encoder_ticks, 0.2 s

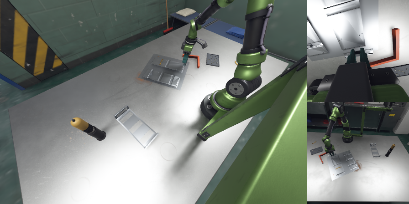R joints 10 26 -14 111 -5 52 -68, 364 -143 63, 0 0 -100, 43 -90 0, 17. Camera 31 455 531, 39 -35 -85, -66 -75 0
2158,2341,1886,3311,1995,2637,1272,17

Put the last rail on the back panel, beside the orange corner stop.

2116,2378,1900,3281,2000,2626,1323,0
